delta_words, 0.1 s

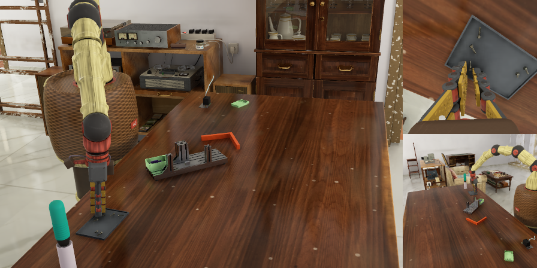R -350 779 1275, -12 99 4, 22 6 -97, 10. Base. Camera 809, -2 39 92, 100 4 0

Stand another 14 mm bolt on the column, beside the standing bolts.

R down 2 open 1 B500500500
